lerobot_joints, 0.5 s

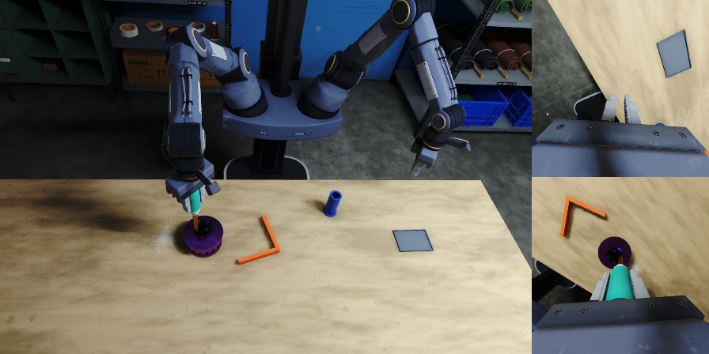R joints 10 46 17 51 -32 86 -40, 614 -292 229, 0 0 -100, 71 -70 0, 35. L joints -7 25 -38 97 -3 53 34, 429 398 152, 0 0 -100, 87 -49 0, 14. Torso joints 480. Base. Camera 1146 -197 987, -63 10 -77, 5 100 8
{"right_j1.pos": 9.5, "right_j2.pos": 46.2, "right_j3.pos": 16.7, "right_j4.pos": 50.8, "right_j5.pos": -32.1, "right_j6.pos": 85.7, "right_j7.pos": -40.4, "right_grip.pos": 32, "left_j1.pos": -7.0, "left_j2.pos": 25.1, "left_j3.pos": -38.5, "left_j4.pos": 97.4, "left_j5.pos": -2.7, "left_j6.pos": 52.9, "left_j7.pos": 34.5, "left_grip.pos": 12, "t1.pos": 479.6, "forward.pos": 0.0, "left.pos": 0.0, "turn_left.pos": 0.0}

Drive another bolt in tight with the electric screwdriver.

{"right_j1.pos": 9.8, "right_j2.pos": 46.4, "right_j3.pos": 16.6, "right_j4.pos": 51.4, "right_j5.pos": -32.1, "right_j6.pos": 84.9, "right_j7.pos": -40.3, "right_grip.pos": 0, "left_j1.pos": -7.0, "left_j2.pos": 25.1, "left_j3.pos": -38.5, "left_j4.pos": 97.4, "left_j5.pos": -2.7, "left_j6.pos": 52.9, "left_j7.pos": 34.5, "left_grip.pos": 12, "t1.pos": 479.7, "forward.pos": 0.0, "left.pos": 0.1, "turn_left.pos": 0.0}
